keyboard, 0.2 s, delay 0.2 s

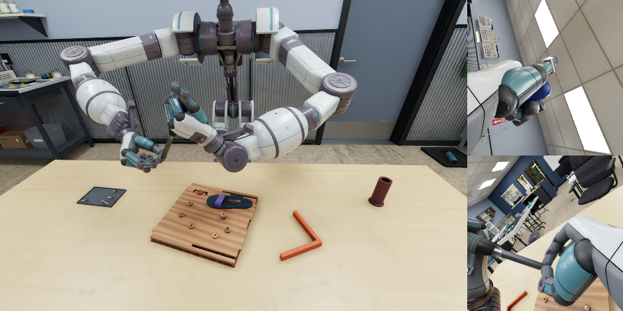R -216 325 508, 92 29 -25, -26 0 -97, 0, tips 24 49 133, 28 66 135, 9 55 79. L -167 124 542, -48 -71 51, 50 25 83, 0, tips 86 -117 98, 31 -43 89, 8 -42 74. Base. Camera 550, -2 52 85, 100 3 0

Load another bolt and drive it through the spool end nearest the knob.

R> thumb 0 -3 1 index 0 3 1
